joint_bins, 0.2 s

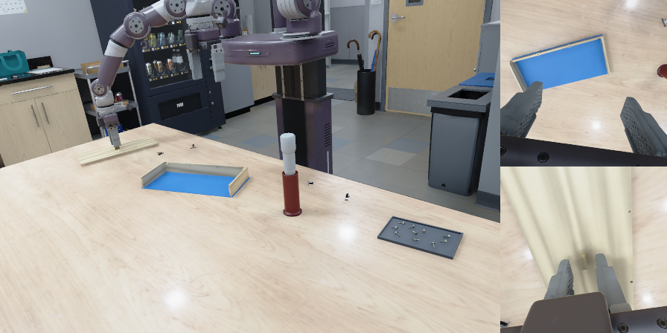R joints 34 80 17 49 0 35 -24, 469 -463 41, -1 1 -100, -17 -99 -1, 30. L joints -10 15 19 113 0 33 10, 393 131 325, 0 0 -100, 0 100 0, 94. Torso joints 830. Base. Camera 1014 999 487, -60 -70 -39, -73 68 -10

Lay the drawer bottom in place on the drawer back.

128 138 125 120 128 130 128 81 128 128 128 128 128 128 128 255 128 128 128 128
